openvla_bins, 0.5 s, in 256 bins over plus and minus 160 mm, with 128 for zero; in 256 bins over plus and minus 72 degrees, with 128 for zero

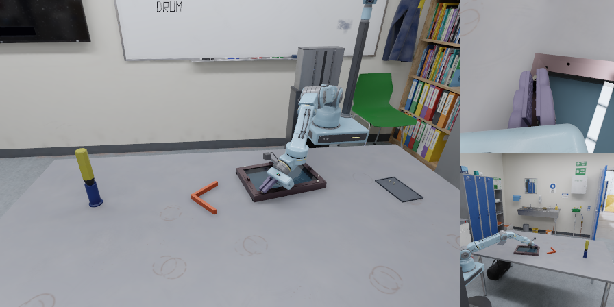R 123 130 1034, -69 69 -22, -60 -38 71, 6. Base. Camera 1414, 0 -88 -48

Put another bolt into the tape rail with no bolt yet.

128 126 129 128 128 128 74 128 128 128
